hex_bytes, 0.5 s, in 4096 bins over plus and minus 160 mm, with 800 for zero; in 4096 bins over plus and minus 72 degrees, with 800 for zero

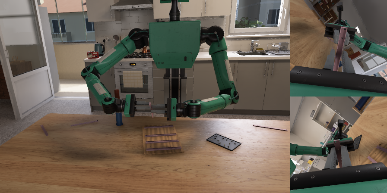R 2 393 1018, 99 0 -13, -9 71 -70, 14. L 26 420 1042, -99 -1 13, 10 -70 70, 20. Base. Camera 606, -1 32 95, 100 4 0

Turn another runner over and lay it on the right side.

801802804800800800BB1800800800800800800E51800800800
